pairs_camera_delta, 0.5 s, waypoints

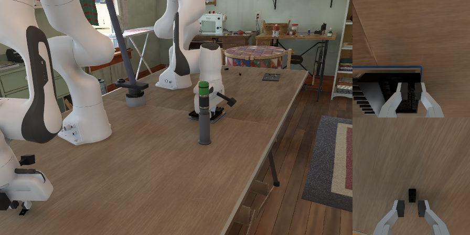R -399 220 717, 8 81 58, 99 -2 -11, 21. L 145 -15 1178, 6 92 39, -55 36 -76, 11. Camera 1251, -6 -92 -39

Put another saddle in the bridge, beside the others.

L: position x=+0 y=-1 z=+0 grip=+15
